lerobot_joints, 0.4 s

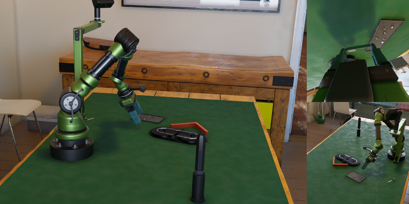R joints -17 41 62 126 -107 59 -57, 207 361 807, 41 24 -88, -8 97 23, 76. Camera 495 -1532 1449, -11 95 -29, 99 12 3
{"j1.pos": -17.1, "j2.pos": 41.2, "j3.pos": 62.3, "j4.pos": 125.8, "j5.pos": -106.9, "j6.pos": 58.9, "j7.pos": -56.6, "grip.pos": 81}

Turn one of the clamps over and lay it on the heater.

{"j1.pos": -41.7, "j2.pos": 40.9, "j3.pos": 43.9, "j4.pos": 133.1, "j5.pos": -137.5, "j6.pos": 81.3, "j7.pos": -47.1, "grip.pos": 79}
